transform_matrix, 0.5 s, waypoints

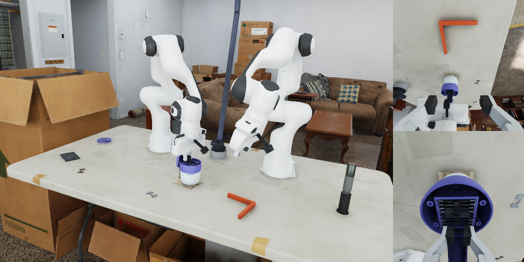R 402 -9 131, 0 -6 -100, 97 -24 2, 13. L 514 280 255, -6 -30 -95, 98 -21 0, 62. Camera 1617 576 662, -87 -39 -28, -42 91 4
right matrix: 0.242 0.970 0.002 0.402 0.968 -0.241 -0.062 -0.009 -0.060 0.017 -0.998 0.131; gripper: 0.013
left matrix: 0.196 0.978 -0.063 0.514 0.930 -0.206 -0.303 0.280 -0.310 0.001 -0.951 0.255; gripper: 0.062

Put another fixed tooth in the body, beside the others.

right matrix: 0.241 0.970 0.004 0.402 0.969 -0.241 -0.061 -0.009 -0.058 0.019 -0.998 0.128; gripper: 0.007
